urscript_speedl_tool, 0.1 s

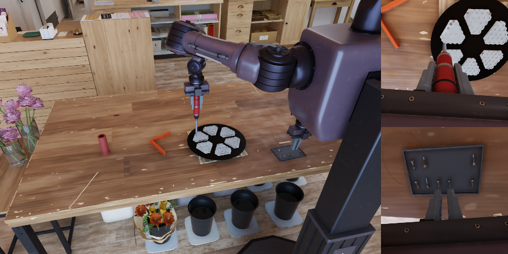R 503 823 996, -8 100 0, 95 8 30, 9. L 22 643 1088, 0 100 0, 98 0 19, 29. Base. Camera 1644, -1 58 82, 100 1 0

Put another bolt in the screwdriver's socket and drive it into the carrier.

speedl(in_tool([-0.008, 0.016, 0.035, -0.12, -0.04, 0.22]), a=5) # right
rq_move(233) # right
speedl(in_tool([0.010, -0.019, 0.066, -0.02, 0.00, 0.00]), a=5) # left
rq_move(254) # left
set_base([0.000, 0.000, 0.00])
